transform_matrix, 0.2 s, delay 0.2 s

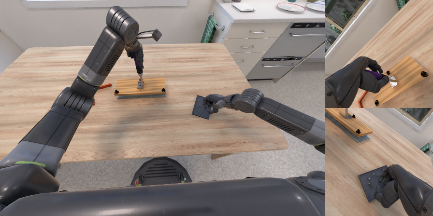R 410 -270 33, -8 17 -98, 97 22 -4, 1, tips 18 35 106, 18 59 108, 6 43 74, -10 40 66, -22 39 60. L 586 80 205, -7 6 -100, -100 3 7, 16, tips 31 -35 121, 24 -65 124, 5 -67 124, -11 -42 56, -22 -42 51. Base. Head -3 53. Camera 109 -6 554, 53 -3 -85, -6 -100 0
right matrix: -0.211 0.974 -0.081 0.410 0.961 0.222 0.168 -0.270 0.181 -0.042 -0.983 0.033; gripper: 0.001; thumb: 0.018 0.035 0.106; index: 0.018 0.059 0.108; middle: 0.006 0.043 0.074; ring: -0.010 0.040 0.066; little: -0.022 0.039 0.060
left matrix: -0.039 -0.997 -0.068 0.586 -0.998 0.035 0.060 0.080 -0.057 0.071 -0.996 0.205; gripper: 0.016; thumb: 0.031 -0.035 0.121; index: 0.024 -0.065 0.124; middle: 0.005 -0.067 0.124; ring: -0.011 -0.042 0.056; little: -0.022 -0.042 0.051
base: 0.000 0.000 0.000
head: -0.059 0.922

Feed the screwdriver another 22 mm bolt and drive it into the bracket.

right matrix: -0.211 0.974 -0.081 0.410 0.961 0.222 0.167 -0.270 0.181 -0.043 -0.983 0.033; thumb: 0.018 0.034 0.106
left matrix: -0.040 -0.997 -0.071 0.584 -0.997 0.035 0.065 0.080 -0.062 0.073 -0.995 0.203; gripper: 0.015; thumb: 0.025 -0.036 0.121; ring: -0.011 -0.042 0.055; little: -0.021 -0.042 0.052
